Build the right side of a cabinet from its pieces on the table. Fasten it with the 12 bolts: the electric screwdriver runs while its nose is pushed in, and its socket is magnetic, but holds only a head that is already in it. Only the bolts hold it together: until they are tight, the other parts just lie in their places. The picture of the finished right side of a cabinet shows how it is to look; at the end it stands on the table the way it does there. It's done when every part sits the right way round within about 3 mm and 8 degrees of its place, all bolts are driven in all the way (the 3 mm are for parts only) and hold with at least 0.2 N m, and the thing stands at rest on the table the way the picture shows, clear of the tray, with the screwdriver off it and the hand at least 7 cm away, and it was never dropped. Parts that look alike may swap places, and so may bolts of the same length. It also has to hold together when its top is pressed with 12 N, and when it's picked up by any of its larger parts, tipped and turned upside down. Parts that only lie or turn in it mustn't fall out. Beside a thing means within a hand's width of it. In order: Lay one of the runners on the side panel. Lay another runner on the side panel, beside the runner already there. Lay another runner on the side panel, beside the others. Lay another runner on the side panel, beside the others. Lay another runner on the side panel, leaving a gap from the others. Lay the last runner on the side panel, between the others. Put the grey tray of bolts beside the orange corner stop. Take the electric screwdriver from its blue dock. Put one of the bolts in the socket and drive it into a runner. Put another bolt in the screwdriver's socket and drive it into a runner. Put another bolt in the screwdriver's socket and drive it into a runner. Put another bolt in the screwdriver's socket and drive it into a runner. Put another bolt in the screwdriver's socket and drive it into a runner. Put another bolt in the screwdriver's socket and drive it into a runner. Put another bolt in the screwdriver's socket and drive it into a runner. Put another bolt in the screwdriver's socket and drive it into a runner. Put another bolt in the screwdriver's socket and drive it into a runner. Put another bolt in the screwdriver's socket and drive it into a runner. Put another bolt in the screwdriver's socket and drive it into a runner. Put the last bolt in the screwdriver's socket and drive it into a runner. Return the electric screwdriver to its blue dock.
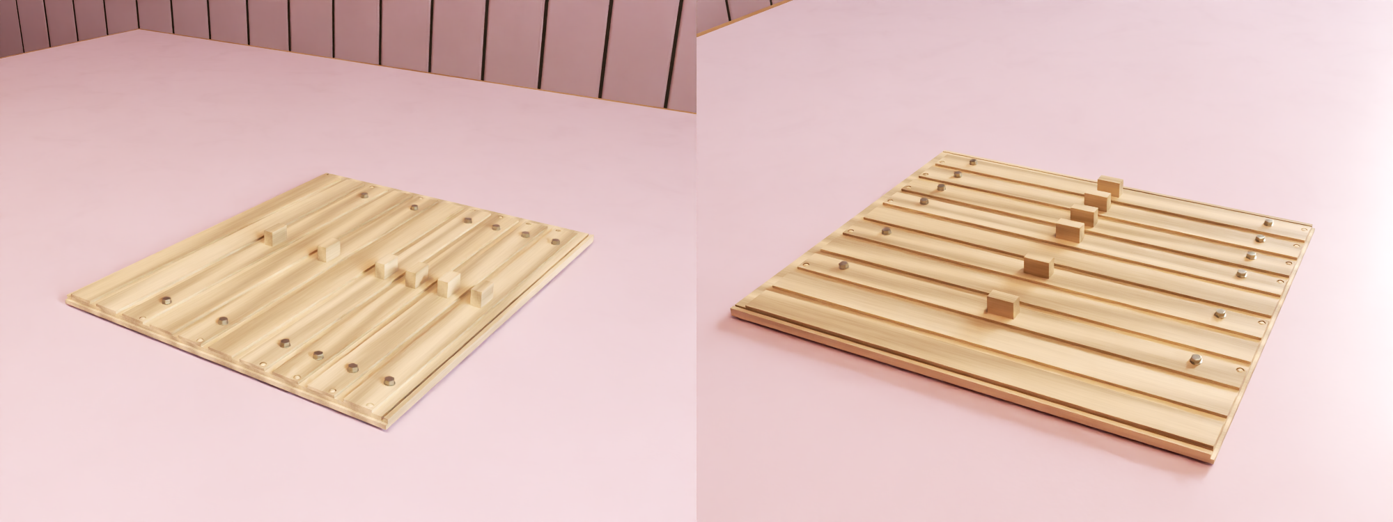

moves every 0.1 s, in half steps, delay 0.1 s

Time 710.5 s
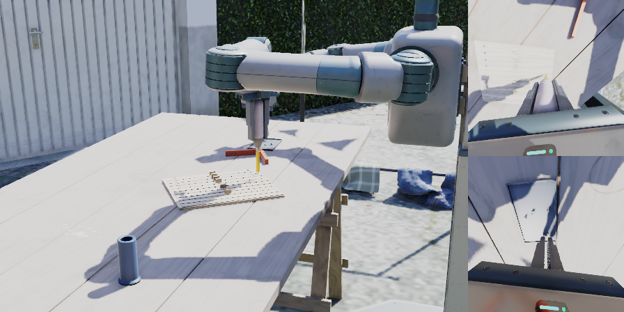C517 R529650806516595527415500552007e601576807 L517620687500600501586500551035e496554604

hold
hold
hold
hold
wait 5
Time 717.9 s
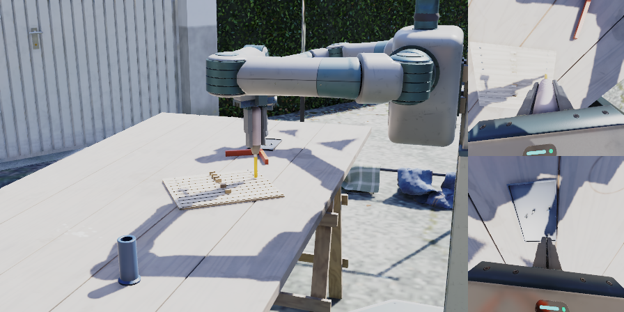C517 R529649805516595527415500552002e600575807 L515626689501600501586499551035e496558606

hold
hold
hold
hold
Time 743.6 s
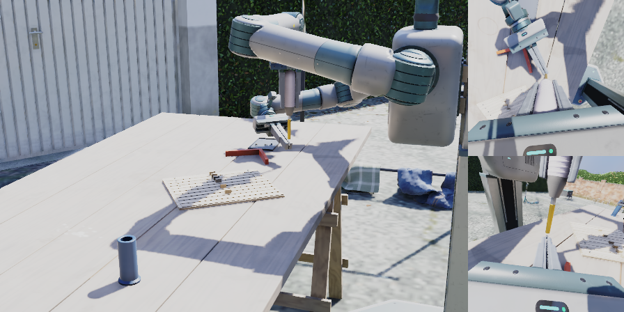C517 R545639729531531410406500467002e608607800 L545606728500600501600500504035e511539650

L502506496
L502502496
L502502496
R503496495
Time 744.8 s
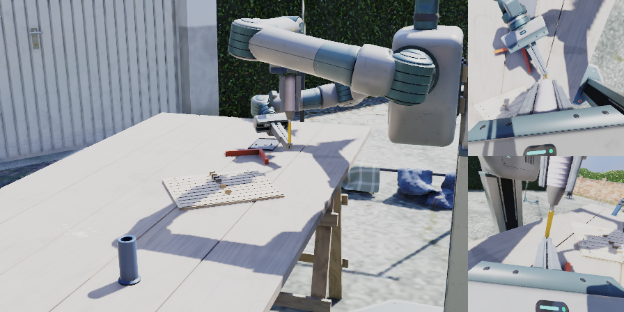C517 R545639729531534411405500467002e608606800 L545609728501600500600499504035e510541650

R500496504525500508500 L501494498
R498496504523500507500 L501494498500500500500
R499498502519500507500
R500498500513500504500 L502494496
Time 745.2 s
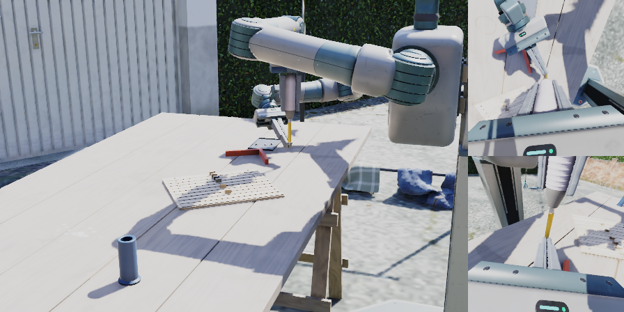C517 R545639730529548417405500467000e609601803 L545608728500600501600500504035e510541650

L502494496
R501498498504500502500
hold
hold
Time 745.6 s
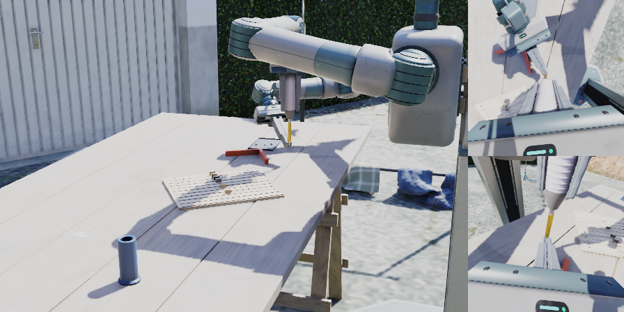C517 R544639730528553420405500467000e609600804 L545608728500600501600500504035e510541650

hold
hold
hold
R502500496500500500514
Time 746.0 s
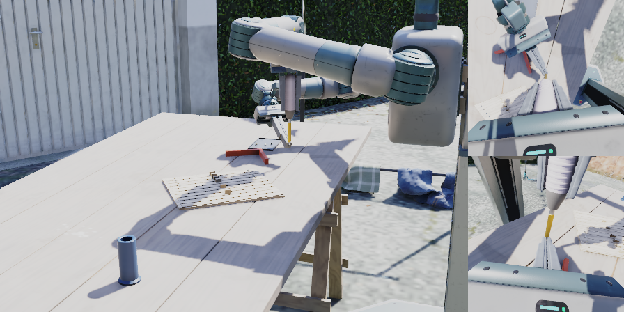C517 R544639730527553420406500467001e609600804 L545608728500600501600500504035e510541650

R502500496500500500509
hold
hold
hold
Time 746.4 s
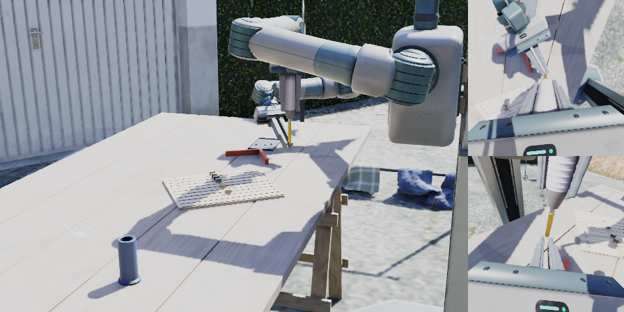C517 R545639730527553420405500467010e609600804 L545608728500600500600500504035e511541650

hold
hold
hold
hold
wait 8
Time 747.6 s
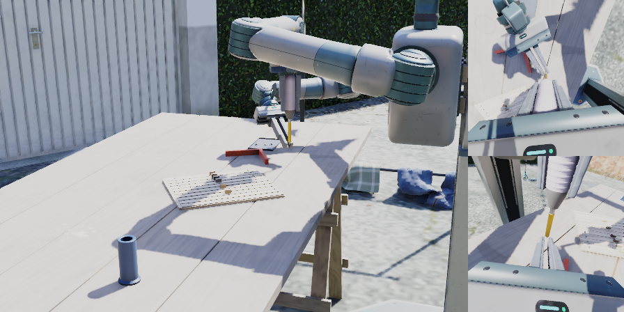C517 R545639730527553420405500467010e609600804 L545608728500600500600500504035e511541650

L501494498
L501492498
L501488498
L500484496
L501478494
L501476494
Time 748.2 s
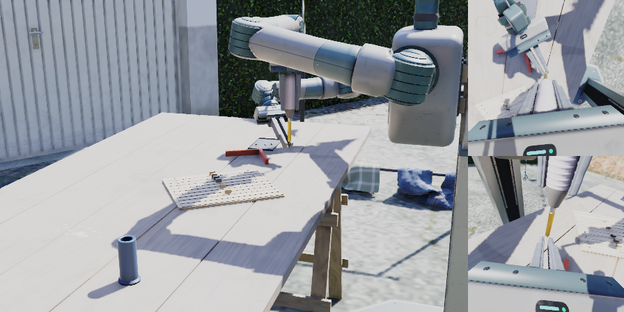C517 R545639730527553420405500467010e609600804 L545607728500600500600500504035e511540650

R501498498 L503476495
L502480496
L502486496
hold
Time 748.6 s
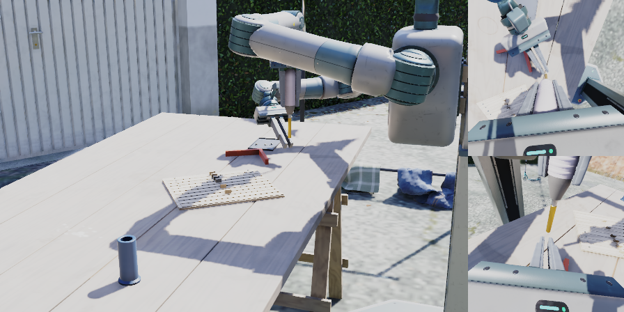C517 R545639730527553420405500467010e609600804 L545604728500600500600500504035e511538650

hold
hold
hold
hold
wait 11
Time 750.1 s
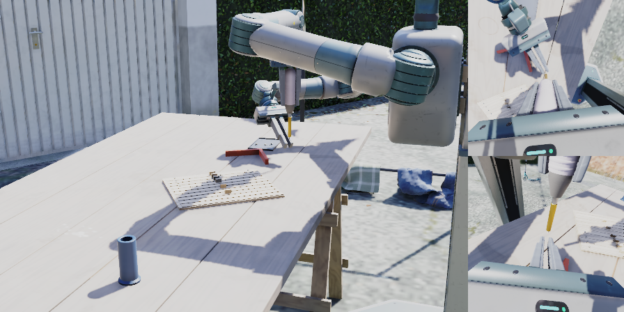C517 R544639730527553420405500467010e609600804 L545603728500600500600500504035e511538650

hold
hold
hold
hold
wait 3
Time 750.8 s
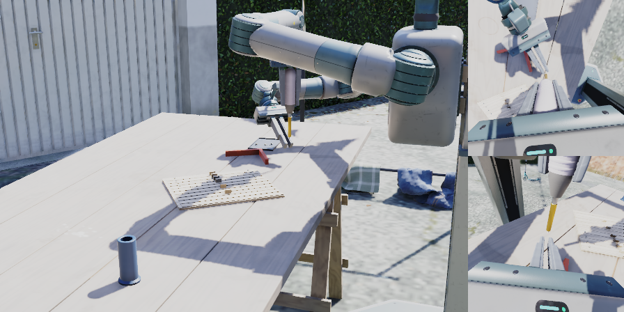C517 R544639730527553420405500467010e609600804 L545603728500600500600500504035e511538650

hold
hold
hold
hold
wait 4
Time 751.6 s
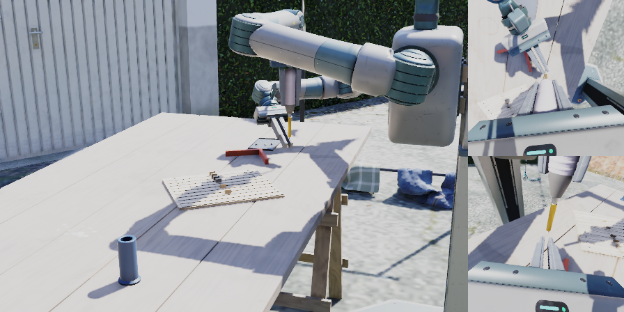C517 R544639730527553420405500467010e609600804 L545603728500600500600500504035e511538650

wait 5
R501498498 L501494498
R499498502 L501492498
R496496512 L498488495
R491496527502498501500 L492484489500498500500
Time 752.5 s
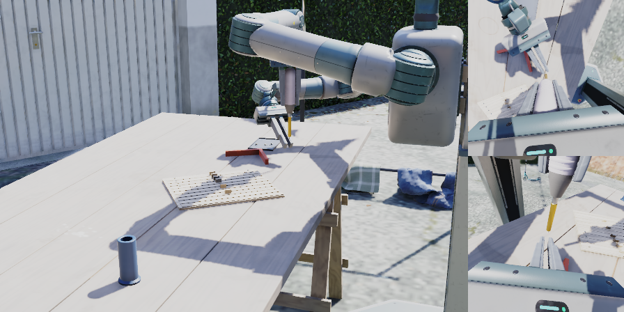C517 R544639730527553420405500467010e609600804 L545603728500600500600500504035e511538650

R484496546503494508500 L478482476500496500500
R477502564506486523500 L460488460500492500500
R472508575510472543503 L437496442500490500500
R468514578514456561500 L418506426500486500500
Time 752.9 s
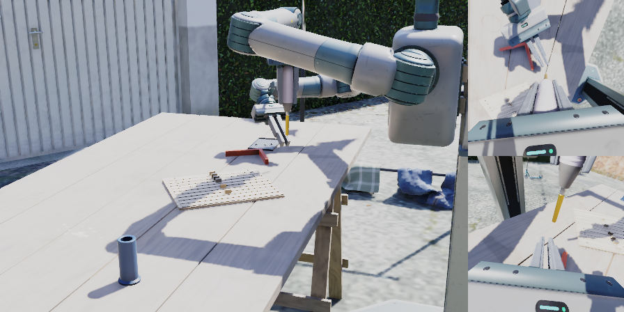C517 R542639737527555421407496464010e607599804 L542601725500600500600500506035e509537646

R466516577519442574500 L407512418500484500500
R465516579522430582500e483474503 L400514414500484500500
R464516581526422582500 L399516416500484500500
R465516583528414579500 L401518415500484500500
